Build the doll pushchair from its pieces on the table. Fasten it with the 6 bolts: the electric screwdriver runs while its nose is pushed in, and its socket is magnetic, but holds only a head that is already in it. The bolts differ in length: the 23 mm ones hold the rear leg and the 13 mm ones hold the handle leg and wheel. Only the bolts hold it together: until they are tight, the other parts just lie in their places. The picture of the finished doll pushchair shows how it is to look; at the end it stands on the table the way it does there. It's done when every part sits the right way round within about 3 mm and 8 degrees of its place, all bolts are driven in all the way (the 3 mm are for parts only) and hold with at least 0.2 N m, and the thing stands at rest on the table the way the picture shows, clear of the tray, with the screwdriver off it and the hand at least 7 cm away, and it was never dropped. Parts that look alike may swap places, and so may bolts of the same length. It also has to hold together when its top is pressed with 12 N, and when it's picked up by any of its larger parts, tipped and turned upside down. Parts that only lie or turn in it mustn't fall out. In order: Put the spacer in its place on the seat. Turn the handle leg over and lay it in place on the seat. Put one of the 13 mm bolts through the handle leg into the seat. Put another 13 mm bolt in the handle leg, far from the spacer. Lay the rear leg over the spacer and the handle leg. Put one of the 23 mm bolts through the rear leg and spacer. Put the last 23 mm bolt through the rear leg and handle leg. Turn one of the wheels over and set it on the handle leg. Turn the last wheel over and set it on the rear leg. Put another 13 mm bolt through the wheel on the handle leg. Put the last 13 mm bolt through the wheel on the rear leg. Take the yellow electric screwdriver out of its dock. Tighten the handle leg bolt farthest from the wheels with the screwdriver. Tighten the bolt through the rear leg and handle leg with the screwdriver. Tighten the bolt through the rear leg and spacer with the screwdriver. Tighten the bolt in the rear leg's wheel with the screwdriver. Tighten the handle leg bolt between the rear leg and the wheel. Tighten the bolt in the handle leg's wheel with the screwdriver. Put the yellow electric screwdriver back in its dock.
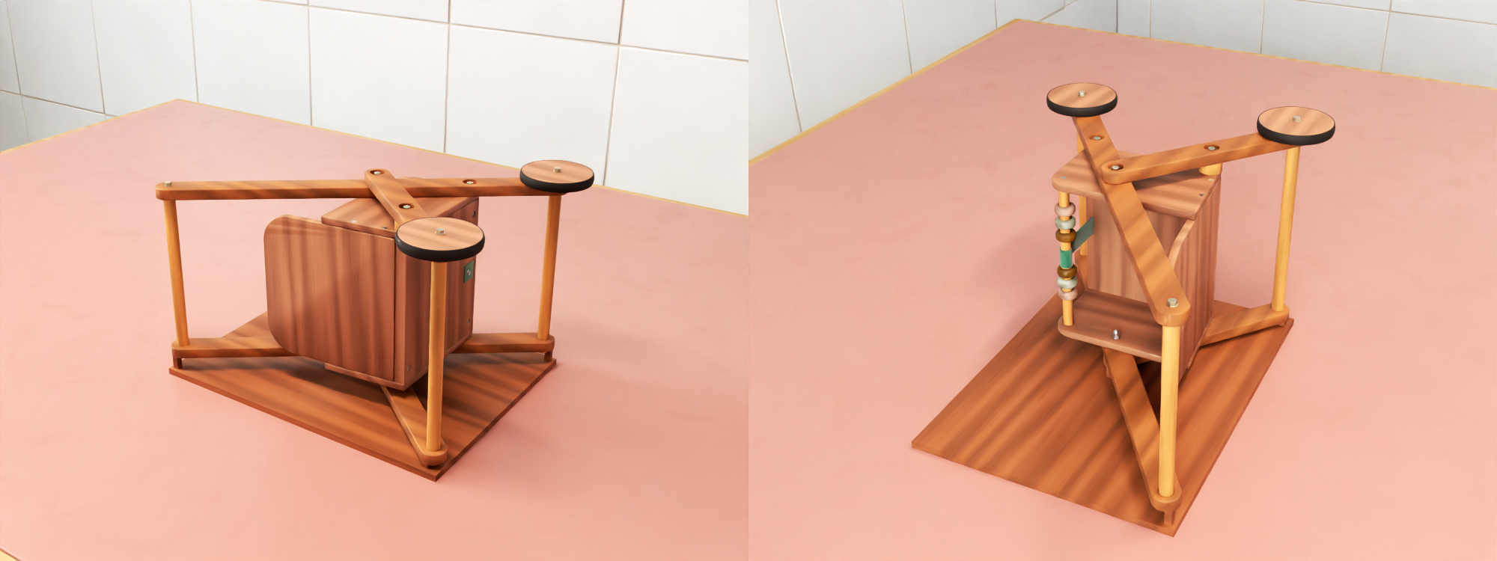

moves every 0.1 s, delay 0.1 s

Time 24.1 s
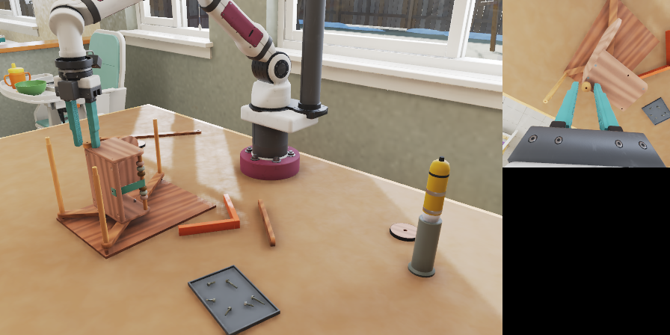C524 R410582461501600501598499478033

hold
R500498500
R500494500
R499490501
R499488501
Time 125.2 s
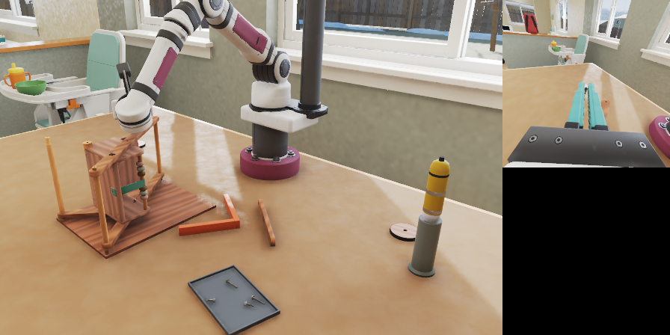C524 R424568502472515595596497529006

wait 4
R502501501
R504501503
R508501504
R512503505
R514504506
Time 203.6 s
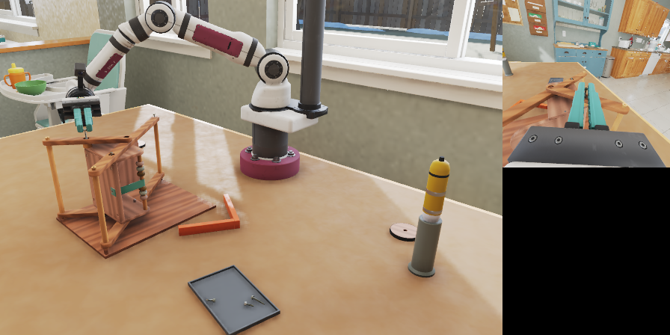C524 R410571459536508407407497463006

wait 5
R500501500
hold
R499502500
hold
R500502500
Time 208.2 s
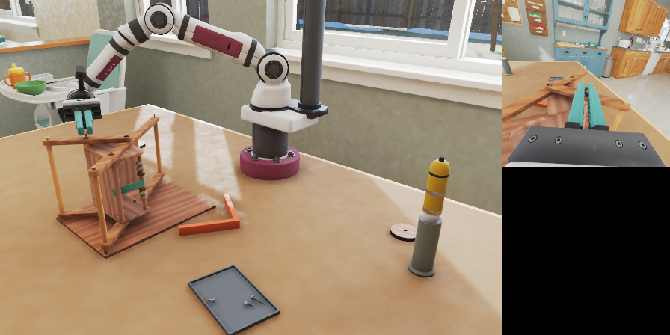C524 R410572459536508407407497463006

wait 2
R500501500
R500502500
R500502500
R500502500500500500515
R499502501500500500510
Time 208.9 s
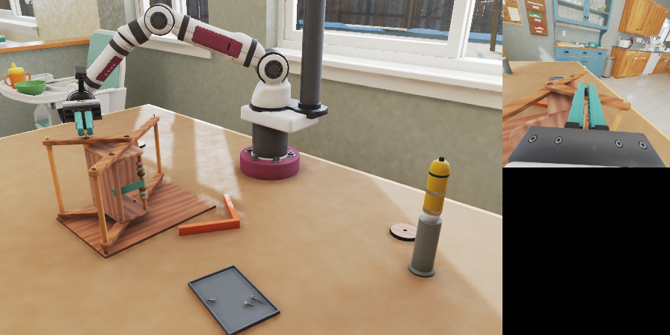C524 R410573459536508407407497463006

hold
hold
hold
hold
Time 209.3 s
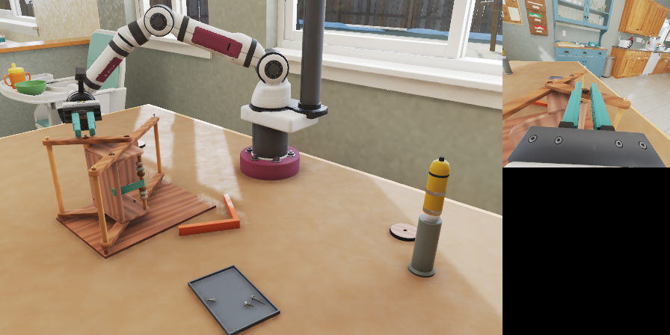C524 R410573460536508407407497463016

hold
hold
R500499500
R501497499
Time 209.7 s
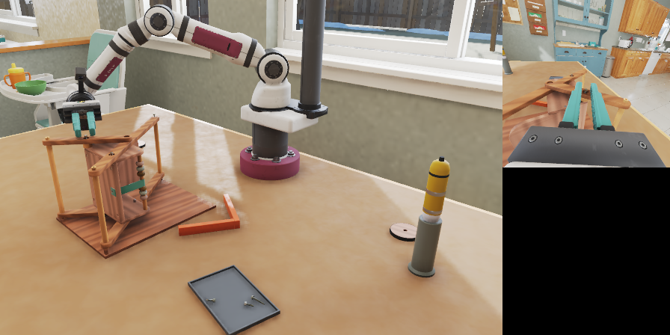C524 R410573460536508407407497463016

R500494500
R499490502
R499487504
R499488505
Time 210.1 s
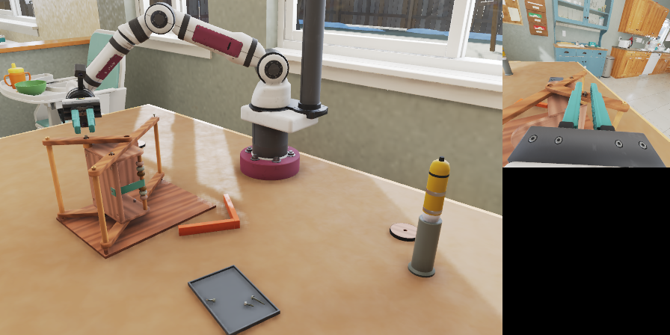C524 R410570460536508407407497463016

R499490505
R499492504
R499494502
hold
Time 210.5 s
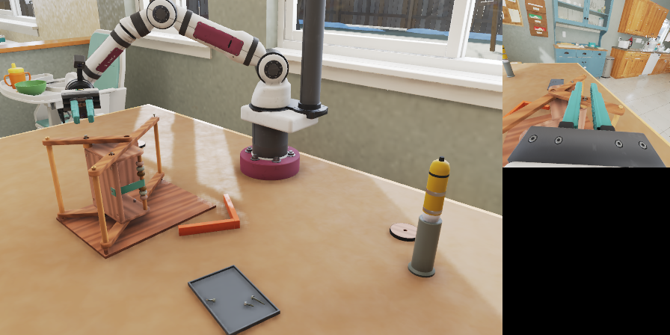C524 R409566462536508407407497463016

hold
hold
hold
hold
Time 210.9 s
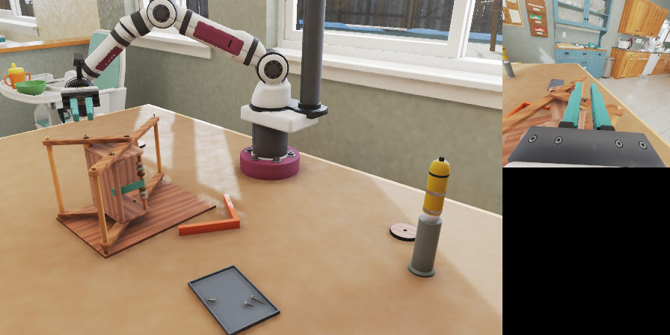C524 R409566462536508407407497463016

hold
hold
hold
hold
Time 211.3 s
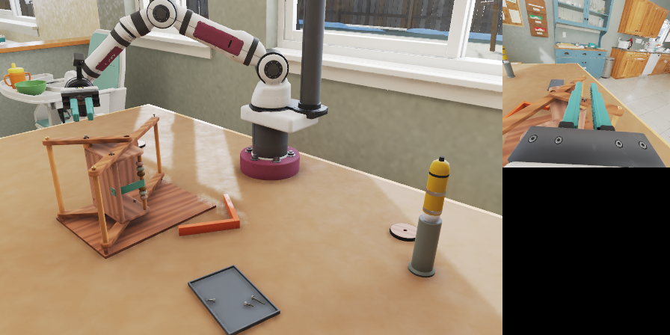C524 R409566462536508407407497463016

hold
hold
hold
hold
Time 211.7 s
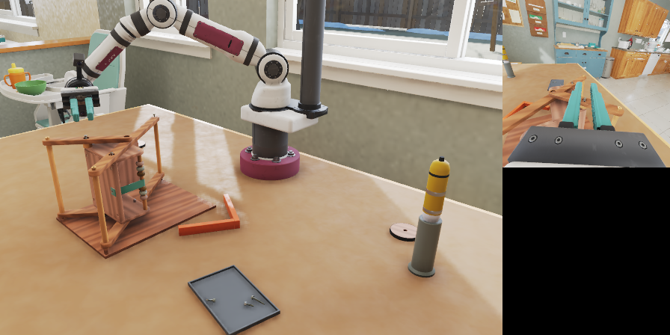C524 R409566462536508407407497463016

hold
hold
hold
hold
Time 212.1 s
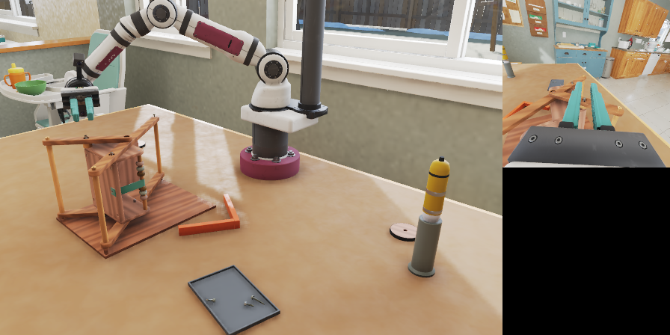C524 R409566462536508407407497463016

hold
hold
hold
hold
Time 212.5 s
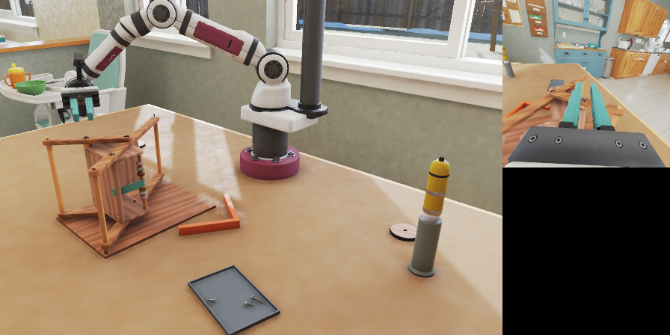C524 R409566462536508407407497463016

hold
hold
hold
hold
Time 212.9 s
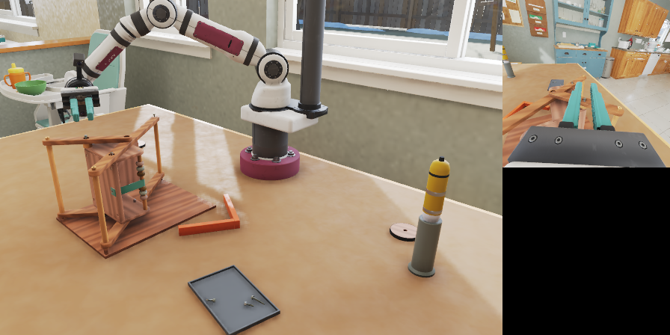C524 R409566462536508407407497463016

hold
hold
hold
hold
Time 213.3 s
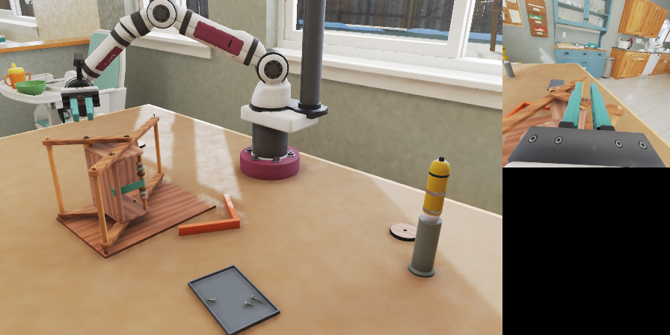C524 R409566462536508407407497463016

hold
hold
hold
hold
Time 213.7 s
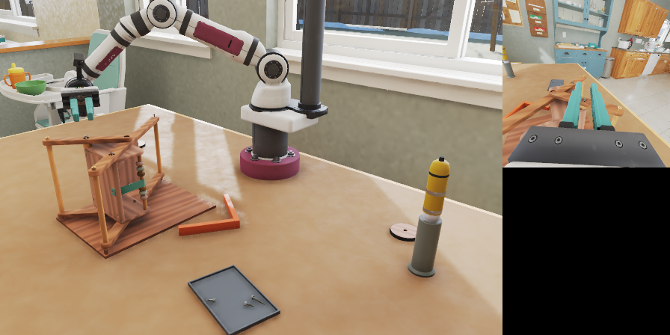C524 R409566462536508407407497463016

hold
hold
hold
hold
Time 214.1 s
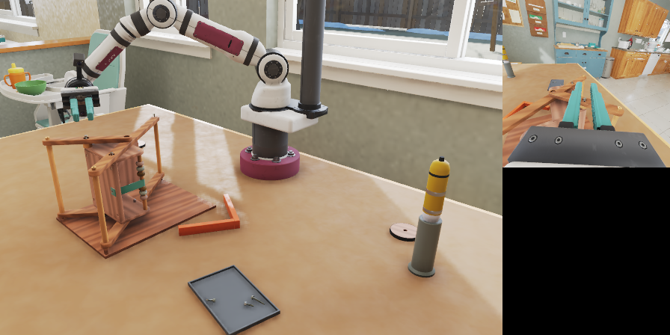C524 R409566462536508407407497463016

hold
hold
hold
hold
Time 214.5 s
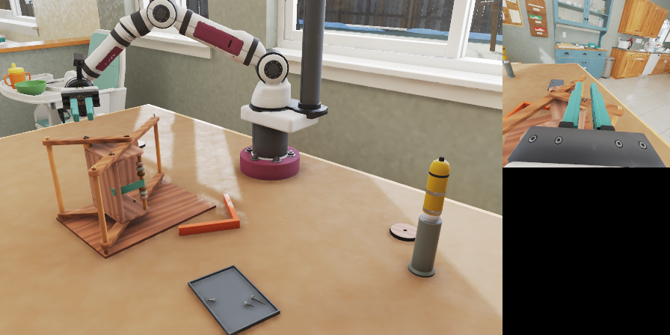C524 R409566462536508407407497463016

hold
hold
R501500499
R504499496501498502500
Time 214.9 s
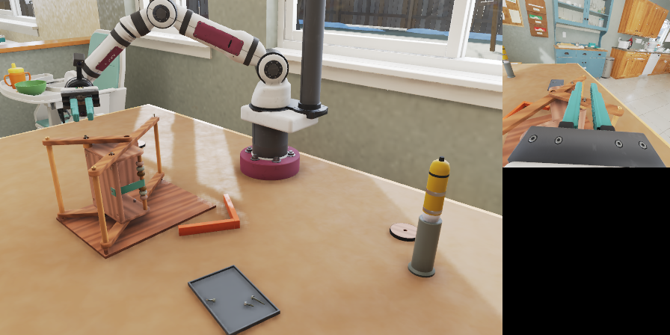C524 R409566462536508407407497463016

R508497491501495505500
R516495485502491509500
R524495479503487512500
R531496472504483516500
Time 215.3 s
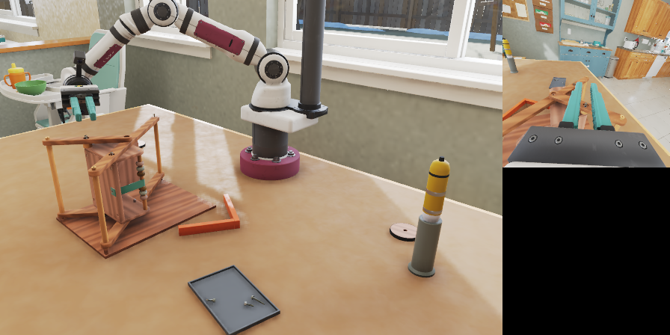C524 R415564457544514411412489455016

R534498469503479519500
R534503470502477521500
R533510473501476522500
R534515476500475522500
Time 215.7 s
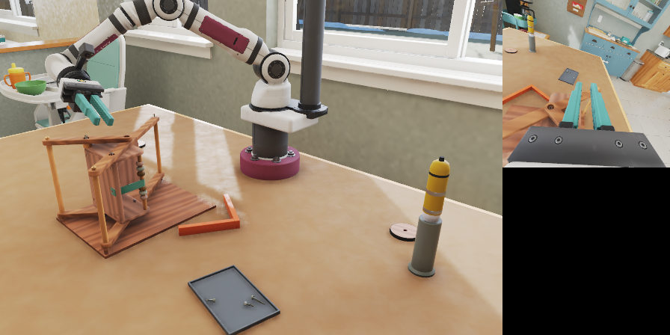C524 R431566443564536432441466427016

R534518478499474521503
R534522479498473521500
R533524479497472521500
R531524480496471521495
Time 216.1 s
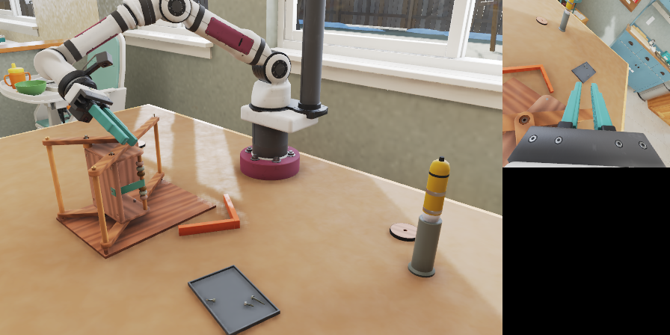C524 R444573435572553455480453414019

R529523481495470520500
R528522481494470520500
R527520481493469519500
R527519481492468519500
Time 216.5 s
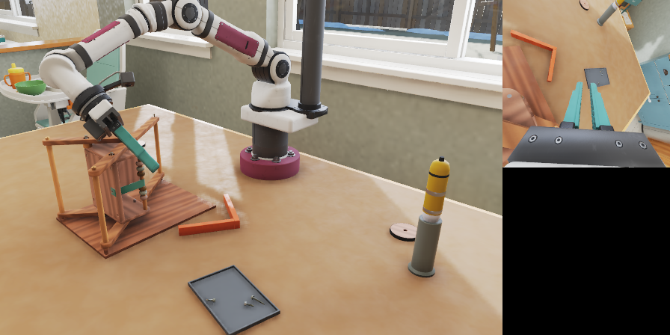C524 R457583427567572481533448421014

R527518480492468518500
R527517478491468517500
R526517476491467516503
R526516475491467516500
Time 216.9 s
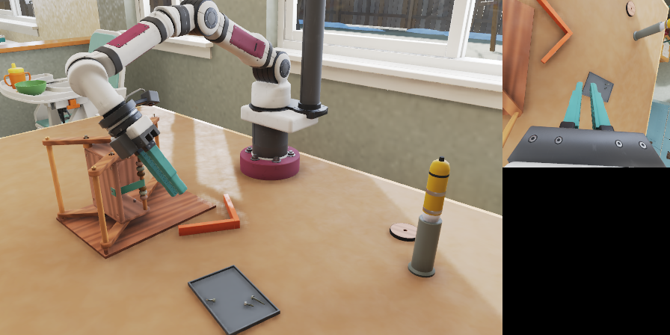C524 R468591419551586501577455455014

R526515475491467515500
R527516476491467514500
R527517475491468513495
R527521474491469513500
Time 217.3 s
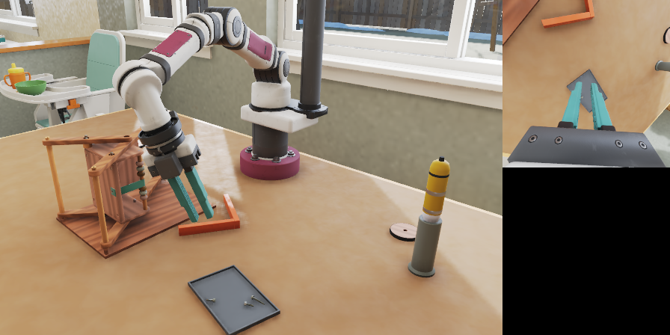C524 R479598409528595509596471504017

R527524473491470512500
R527526474492472511500
R525526476493475509500
R522527482494480507500
